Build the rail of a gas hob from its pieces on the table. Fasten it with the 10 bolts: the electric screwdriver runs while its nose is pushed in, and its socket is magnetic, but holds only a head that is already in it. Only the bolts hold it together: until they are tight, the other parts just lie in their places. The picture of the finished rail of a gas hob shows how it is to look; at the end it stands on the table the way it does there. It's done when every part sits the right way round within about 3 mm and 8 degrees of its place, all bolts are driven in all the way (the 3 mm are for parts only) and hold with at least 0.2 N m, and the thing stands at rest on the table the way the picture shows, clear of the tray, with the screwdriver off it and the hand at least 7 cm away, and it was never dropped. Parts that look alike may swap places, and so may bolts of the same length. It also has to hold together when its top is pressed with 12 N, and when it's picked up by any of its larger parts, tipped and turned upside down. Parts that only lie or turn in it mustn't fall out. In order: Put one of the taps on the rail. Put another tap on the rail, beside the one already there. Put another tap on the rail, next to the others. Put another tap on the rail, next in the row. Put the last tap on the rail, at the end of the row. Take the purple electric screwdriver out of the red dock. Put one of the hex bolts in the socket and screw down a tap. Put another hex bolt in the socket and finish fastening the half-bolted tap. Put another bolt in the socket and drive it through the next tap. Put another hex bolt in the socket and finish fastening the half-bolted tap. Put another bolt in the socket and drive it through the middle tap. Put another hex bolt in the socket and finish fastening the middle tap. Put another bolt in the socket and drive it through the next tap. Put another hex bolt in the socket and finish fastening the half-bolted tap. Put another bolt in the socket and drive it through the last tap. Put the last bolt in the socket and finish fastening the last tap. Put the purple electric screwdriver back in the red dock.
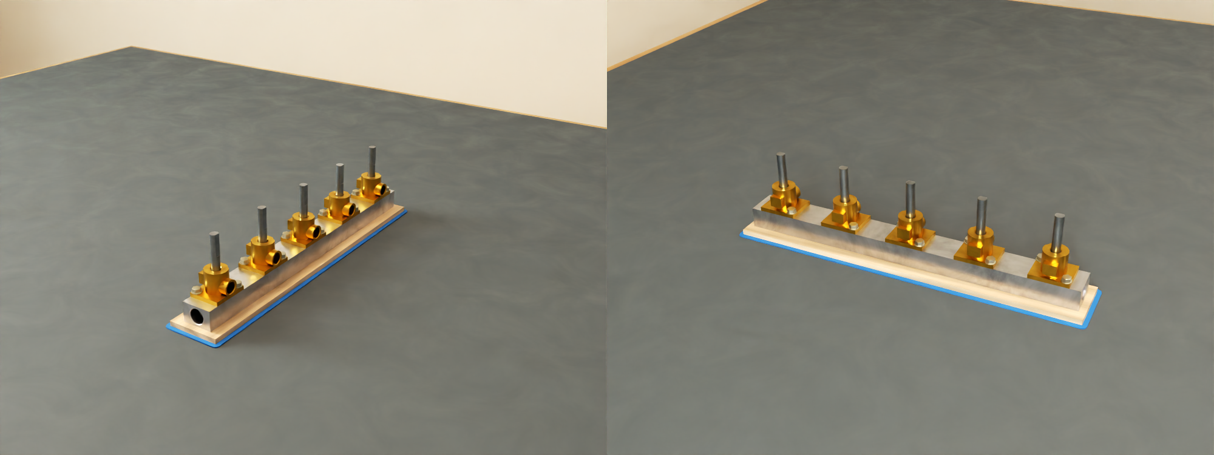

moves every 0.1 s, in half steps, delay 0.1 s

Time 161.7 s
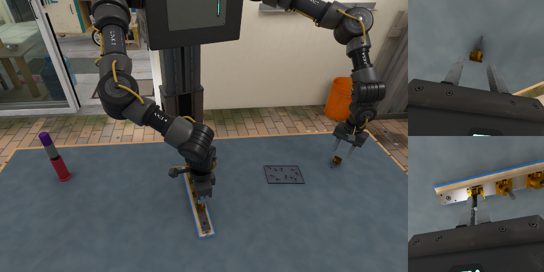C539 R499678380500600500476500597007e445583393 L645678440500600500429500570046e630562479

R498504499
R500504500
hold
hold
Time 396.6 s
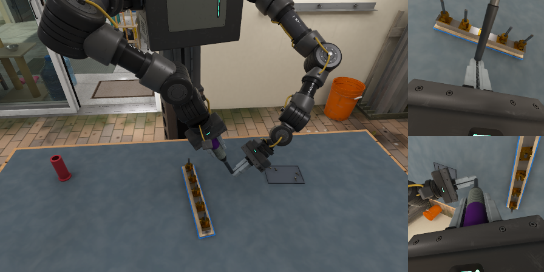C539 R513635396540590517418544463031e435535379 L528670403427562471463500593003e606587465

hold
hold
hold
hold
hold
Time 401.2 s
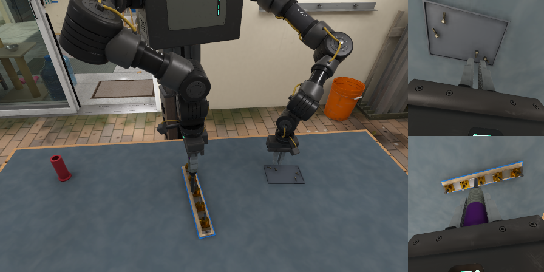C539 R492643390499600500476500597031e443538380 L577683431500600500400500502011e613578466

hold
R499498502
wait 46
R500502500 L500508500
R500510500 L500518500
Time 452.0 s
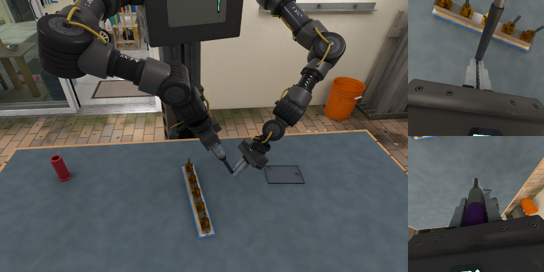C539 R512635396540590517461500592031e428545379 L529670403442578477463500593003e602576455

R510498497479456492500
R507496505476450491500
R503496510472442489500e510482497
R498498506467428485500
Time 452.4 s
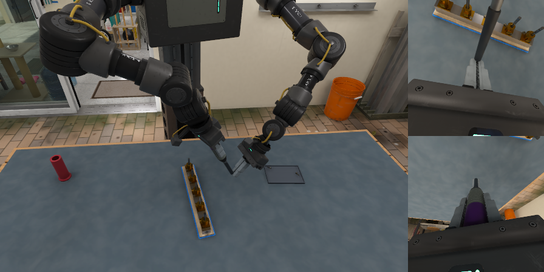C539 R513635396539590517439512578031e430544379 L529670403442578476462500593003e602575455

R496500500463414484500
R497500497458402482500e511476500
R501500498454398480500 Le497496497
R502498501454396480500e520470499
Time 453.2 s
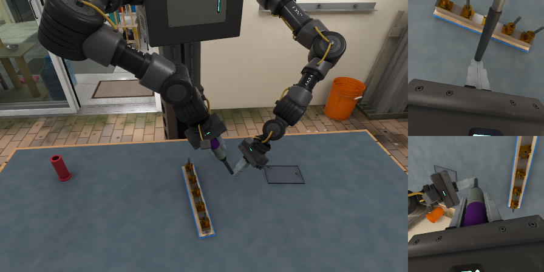C539 R513635396540590516417543465031e434535379 L529670403442578477463500593000e602575455

hold
hold
hold
hold
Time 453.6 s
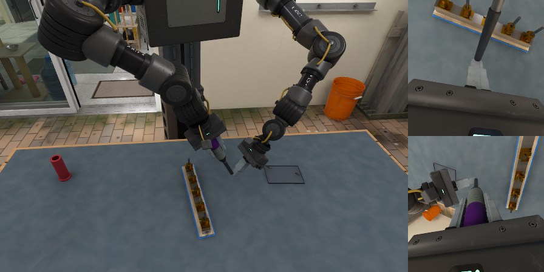C539 R512635396540590517418543463031e434535379 L528670403442578477463500593000e602575455

hold
hold
hold
hold
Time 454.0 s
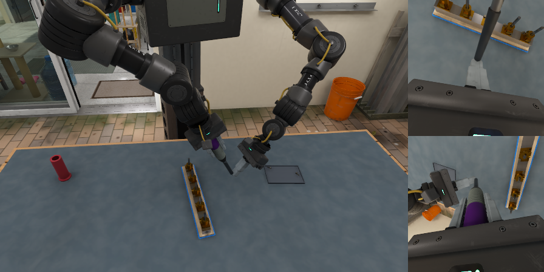C539 R513635396540590516418543463031e434535379 L529670403442578476463500593000e602575455

hold
hold
hold
hold
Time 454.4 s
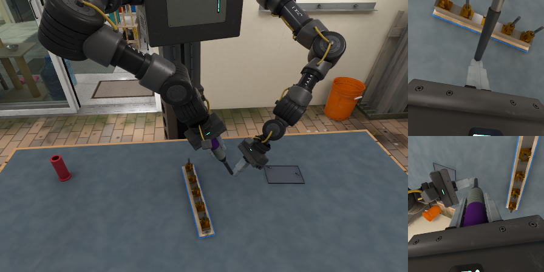C539 R513635396540590516418543463031e434535379 L529670403442578477463500593000e602575455

hold
hold
hold
hold
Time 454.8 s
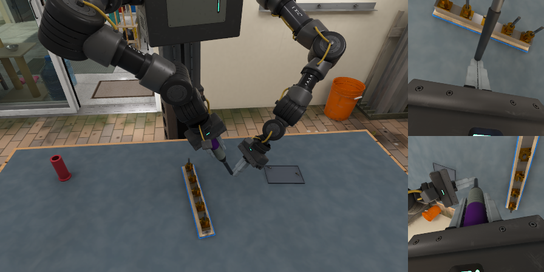C539 R513635396540590516418543463031e435535379 L528670403442578477463500593000e602575455

hold
hold
hold
hold
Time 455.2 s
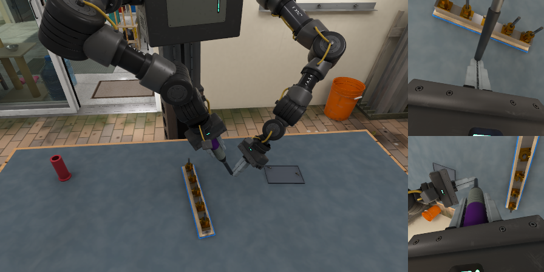C539 R513635396539590516417543463031e435535379 L528670403442578477463500593001e602575455

hold
hold
hold
hold
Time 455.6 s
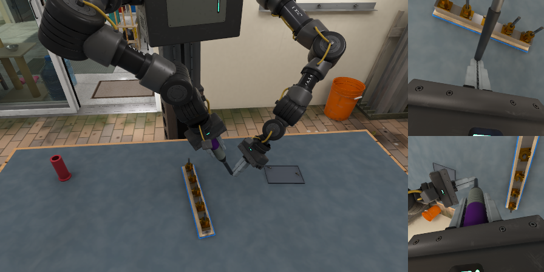C539 R513635396540590516418543463031e435535379 L529670403442578477463500593001e602575455

hold
L500502500500500500514
hold
hold
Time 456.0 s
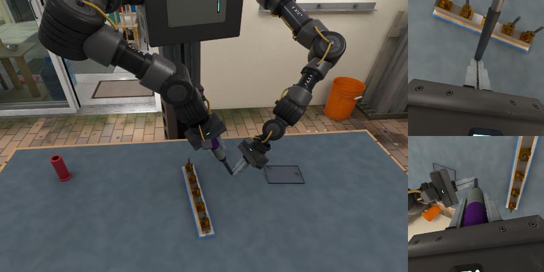C539 R513635396540590516417543463031e435535379 L529670403442578477463500593001e602575455

hold
R496492499 L503496503
R491480495501504503500 L514486508
R485472488504514506500 L530482512504494500494
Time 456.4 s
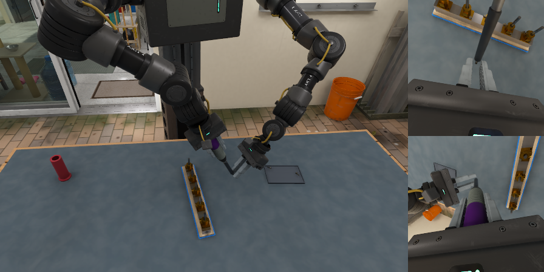C539 R512634396540590517418544463031e434534379 L529670403442578477463500593015e603574455

R479478481509534514500 L542484514516478502500
R477490476515552521500 L546494515530460505500
R477496470518562526500 L542502514538446506500
R477498465518568526500e516488502 L536510512540440507500
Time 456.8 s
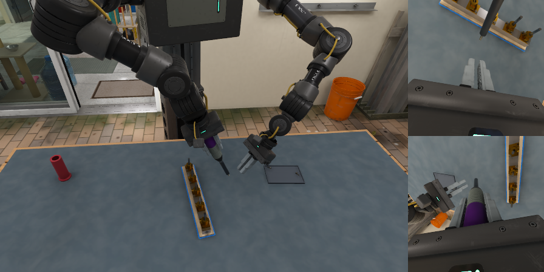C539 R508631392534593514407536489031e433532379 L537667406445580477447487584008e609573459

R479498466513570527500 L532514510540438507500e514516518
R475500469511570526500 L533514509539436504500
R475502469510572525500e518500503 L534516511539436504500
R479494466508572523500 L534506507536436505500e514512518
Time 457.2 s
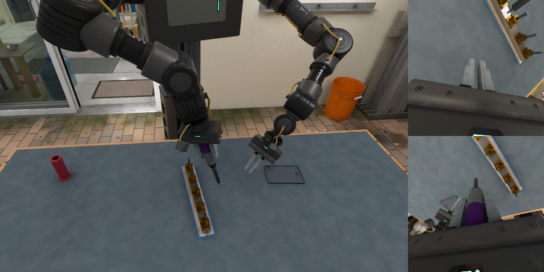C539 R504632386523597510407519531031e435531379 L543670408450584477421468553008e610575463

R478500468507574522500e521496502 L535512509535434505500
R475504469505572521500 L532514510535434505500e517522517
R480496464500574522500 L534506507532432506500
R477506472499570519500e523508502 L534514511532432506500
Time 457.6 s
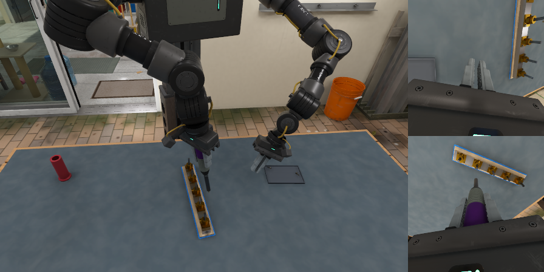C539 R500631379512599505432505573031e439530379 L549671409457587477410457505008e611577466

R482508474498564516500 L534506507528432506500e511510515
R484524481497550514500 L531508510528432506500
R490544492499532508500e522534504 L532510512528432504500
R500542496499516504500 L534502507526432506500e509512516
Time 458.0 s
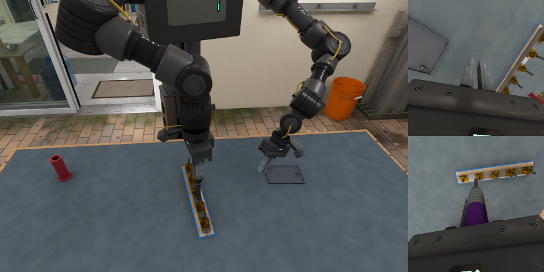C539 R496635374501600501469499595031e443534379 L556674411465591477421458455008e613580470

R500542504 L535508509526430506500
R502530507 L534512511524430505500
R504508501 L534502507521430506500
L532506510519428505500
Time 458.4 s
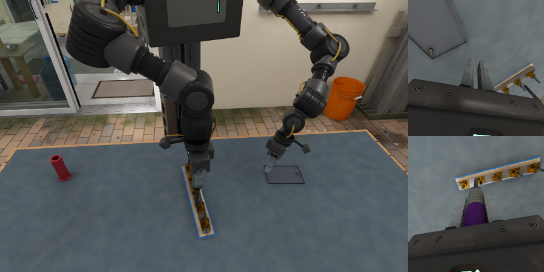C539 R496643374500600501476499597031e445540380 L564675413473594478459468415008e614583475

L534506511519428505500
L532506510518428505500
L533504509516428504500
L533504509516428504500e506510511
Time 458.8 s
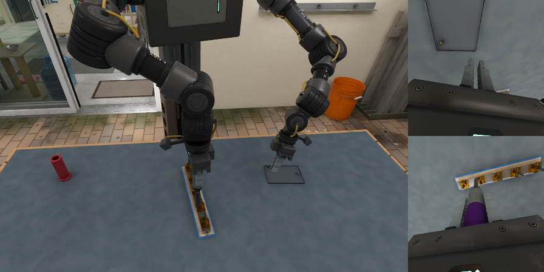C539 R496643374500600501475499597031e445540380 L570676414479595478500477403008e615585478

Re503492499 L535502509513426505500
L535502509511426504500
L534502511511426504500
L532502510509426505500
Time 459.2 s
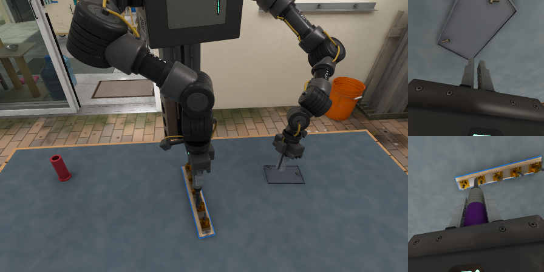C539 R496643374500600501475499597031e446540380 L577677416488597478553488416008e616588481

L533502509507426505500
L533502509507426505500
L533500509505426504500
L532500510505426504500
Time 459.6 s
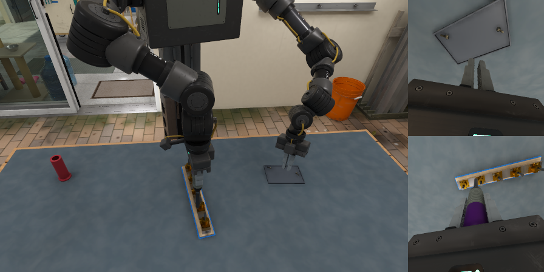C539 R496643374500600501475499597031e446540380 L583677418495598479585493447008e616590484

L535498509503426503500
L535498509501426503500e498506512
L535498509499424502500
L532500510497426503500
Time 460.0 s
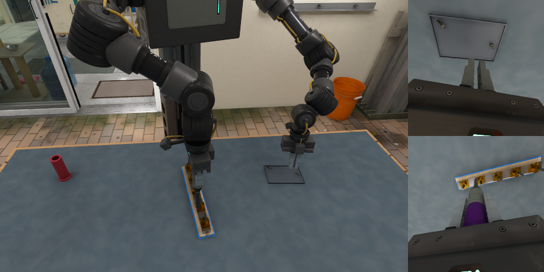C539 R496643374500600501475499597031e446540380 L590677420503598481600496495008e615593487

R499498502 L531504510495430502500
L529508509495438502500
L523516507496448500500
L518522505497462501500
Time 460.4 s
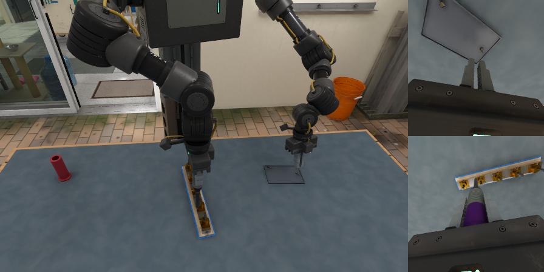C539 R496643374500600501475499597031e446539380 L597678421511598481589499546008e614596491

L508526501497478501500
L504522501
L501512503
hold
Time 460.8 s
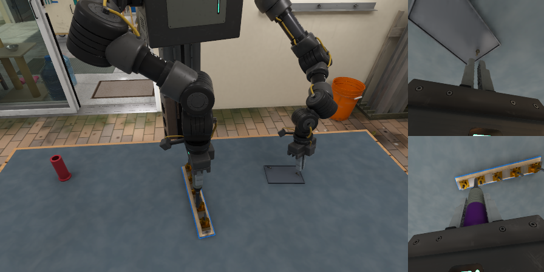C539 R496643374500600501475499597031e446539380 L598683422513598482582500558008e612598491

L500500500
hold
hold
hold
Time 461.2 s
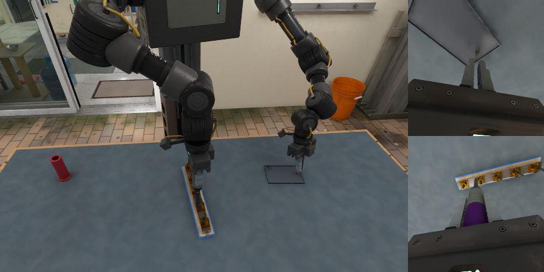C539 R496643374500600501475499597031e446539380 L598683422513597482582500557008e612598492

hold
hold
hold
hold
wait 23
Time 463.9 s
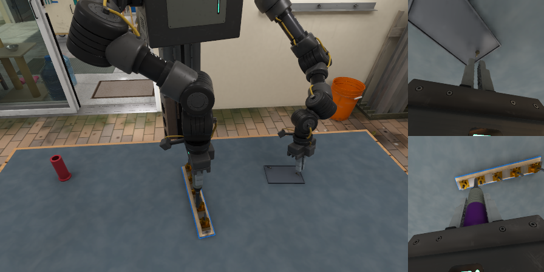C539 R496643374500600501475499597031e446539380 L598683422513597482582500557008e612598492

hold
hold
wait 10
R500502500 L502504501
R499508502 L503516497
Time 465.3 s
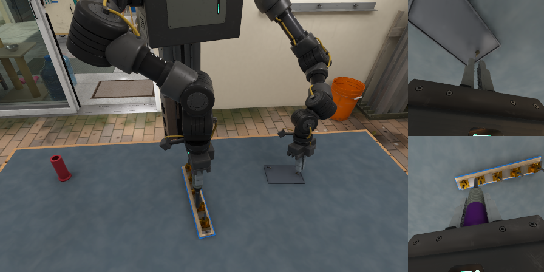C539 R496643374500600501475499597031e446539380 L598683422513597482582500557008e612598492

R499512502 L503524497
R501512503 L502526494500502500500
R502508501 L501522496
R504502501 L501518496
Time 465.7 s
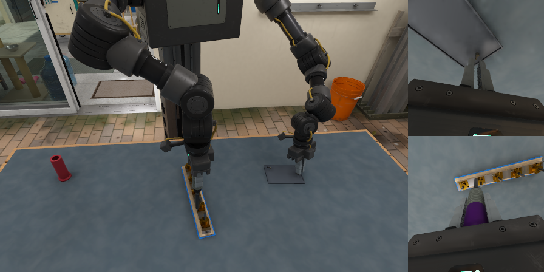C539 R496645374500600501475499597031e446541380 L599687421513597482582500557008e611599491

R503500503 L501514498
R500500504499500497500 L501514498
R497498503 L501510498
R496498499
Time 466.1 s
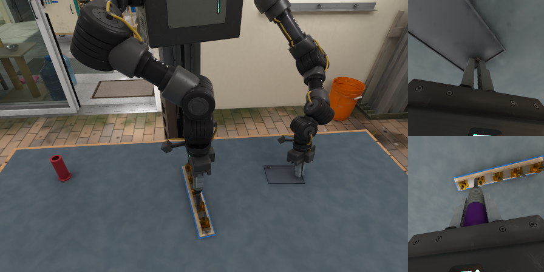C539 R496646375500600500475500597031e446542380 L599690421513597482582500557009e609600490

hold
R504500495
R504498500
R502498505
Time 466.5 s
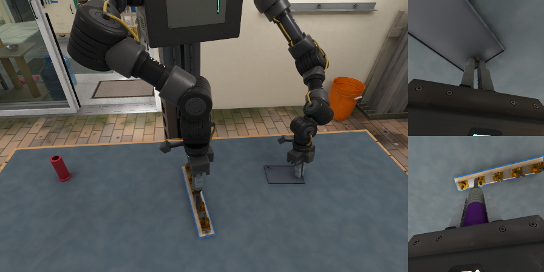C539 R496646374501600501475500597031e446542380 L599690421513597482582499557009e609600490

R499498504
R496500499
R498500495
R504500495502500501500
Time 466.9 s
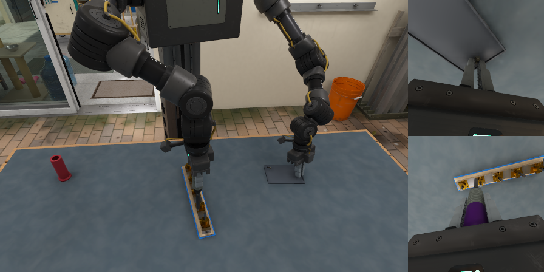C539 R496646375501600500475500597031e445542380 L599690421513597482582499557009e609600490

R506498500
R502498505
R498498506
R494498498
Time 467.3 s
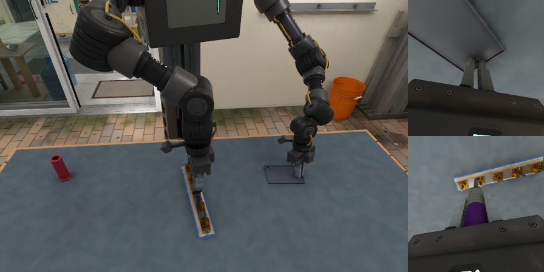C539 R496646375500600500475500597031e446542380 L600690421513597482582499557008e609600490

R498500495
R505500493
R507500498
R504498501
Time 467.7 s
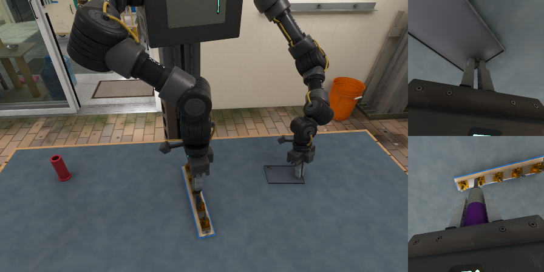C539 R496646374501600501475499597031e446542380 L599690421513597482582499557009e609600490

R499498502
hold
hold
R500500500
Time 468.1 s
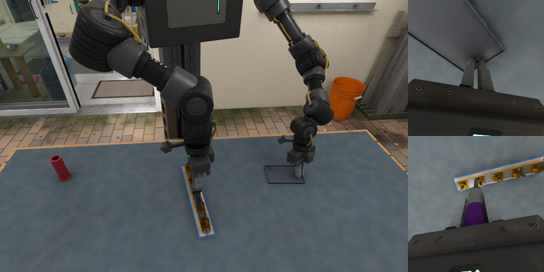C539 R496646375500600500475500597031e446542380 L599690421513597482582499557009e609600490

hold
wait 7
L500504500500500500503
R500504500 L500504500500500500503
R500508500 L500504500499500502503
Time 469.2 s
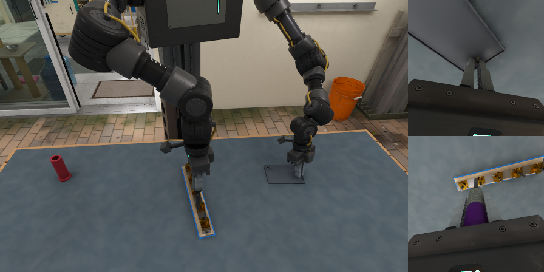C539 R496647375501600500475500597031e446542380 L599690421513597482582499557008e609600490

R502510501 L502506501499500502496e505496498
R502510501
R502510501
R500514500 L498504499500500500495
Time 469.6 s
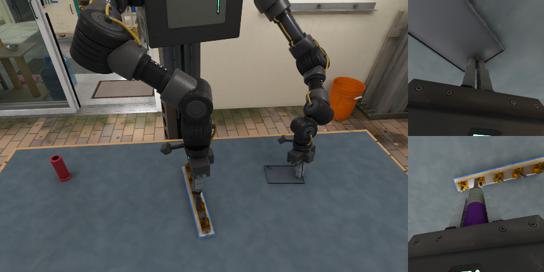C539 R496648375500600500475500597031e446544381 L600690421513597482582500557005e610599489

R500516500
R500518500
hold
hold
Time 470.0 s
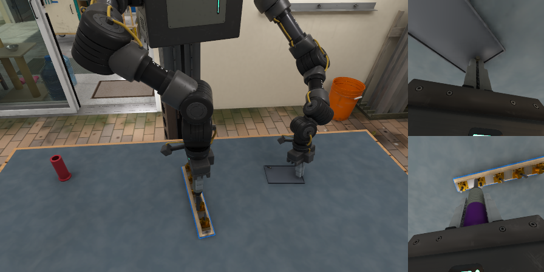C539 R496649375500600500475500597031e447545381 L600690421514597482582499557003e610599489

hold
hold
hold
hold
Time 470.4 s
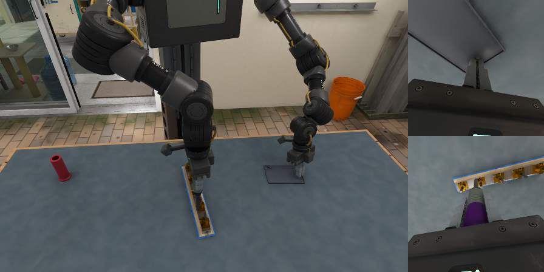C539 R496649375500600500475500597031e447545381 L600690421514597482582499557003e610599489

hold
hold
hold
hold
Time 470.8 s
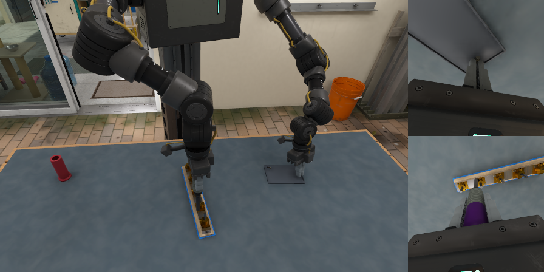C539 R496649375500600500475500597031e447545381 L600690421514597482582499557003e610599489

hold
hold
hold
hold
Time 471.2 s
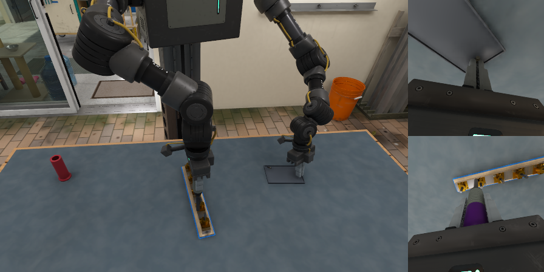C539 R496650375500600500475500597031e447545381 L600690421514597482582499557003e610599489

hold
hold
hold
hold
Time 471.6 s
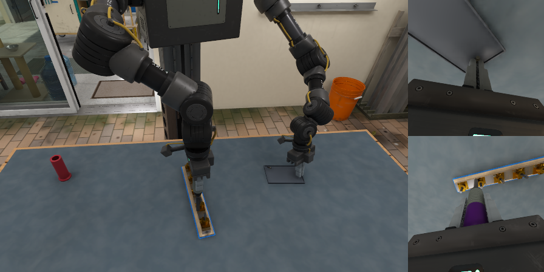C539 R496650375500600500475500597031e447545381 L600690421514597482582499557003e610599489

hold
hold
hold
hold
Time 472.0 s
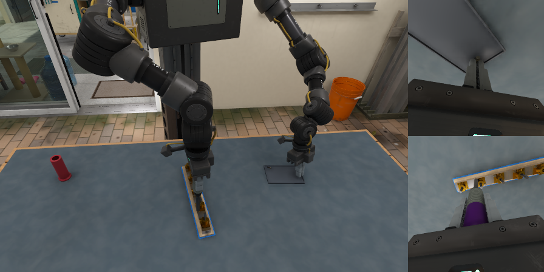C539 R496650375500600500474500597031e447545381 L600690421514597482582499557003e610599489

hold
hold
hold
hold
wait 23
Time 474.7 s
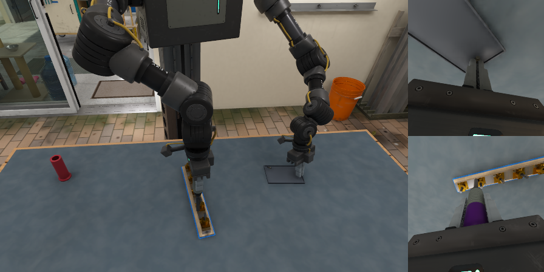C539 R496650375500600500475500597031e447545381 L600690421513597482582499557003e610599489

hold
hold
hold
hold
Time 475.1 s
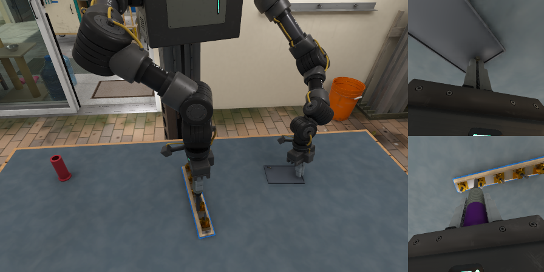C539 R496650375500600500475500597031e447545381 L600690421513597482582499557003e610599489

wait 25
R500504500 L500500500
R500490500 L497484503
R498470499 L492470505502508501500
R495446496 L480466501503532499500
R498426499501500498500e481444493 L469472497505554498500
